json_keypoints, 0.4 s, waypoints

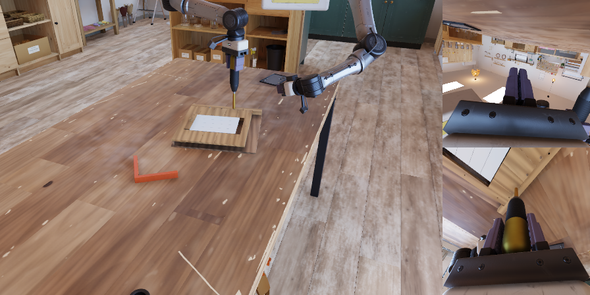R 472 -235 216, 0 0 -100, -69 -73 0, 36. L 383 -46 97, -69 -63 -37, 67 -74 1, 2. Base. Camera 1817 -128 650, -85 -10 -51, -12 99 0
{"right": {"points": [471.4, -235.8, 335.8, 490.7, -215.2, 215.9, 452.4, -255.6, 215.7]}, "left": {"points": [465.7, 29.2, 140.5, 390.5, -54.2, 96.8, 375.7, -37.9, 96.6]}, "base": [0.0, 0.0, 0.000]}

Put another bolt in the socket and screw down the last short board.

{"right": {"points": [469.3, -235.2, 331.6, 477.7, -227.9, 211.6, 463.7, -242.6, 211.5]}, "left": {"points": [493.8, 58.4, 111.8, 442.7, -50.5, 102.8, 422.4, -38.4, 102.8]}}
